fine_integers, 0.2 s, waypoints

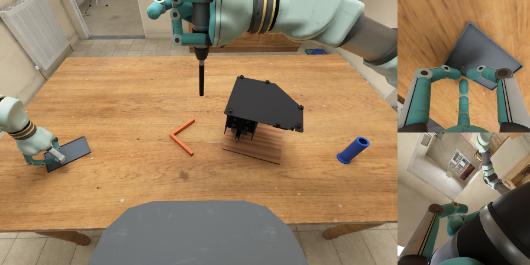R 422 70 498, 0 100 -1, -99 0 -16, 2, tips 0 0 136, -4 -3 82, 14 -16 79. L 454 502 29, 0 0 -100, 99 15 0, 12, tips 0 14 133, 13 -7 132, -12 -7 132. Base. Camera 103 1 602, 63 -1 -77, -1 -100 0
42201,7019,49803,-12867,10938,10817,183,0,34,13587,-393,-284,8242,1420,-1622,7943,45413,50156,2926,20528,23775,-52,1245,0,1429,13272,1264,-742,13249,-1192,-681,13213,0,0,0

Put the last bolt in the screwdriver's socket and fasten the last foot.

42189,7024,49839,-12922,10973,10785,338,0,40,13588,907,1816,2342,-2080,178,2143,45319,50251,2739,20526,23768,-46,306,0,929,13272,864,-442,13249,-792,-481,13214,-4,-8,3
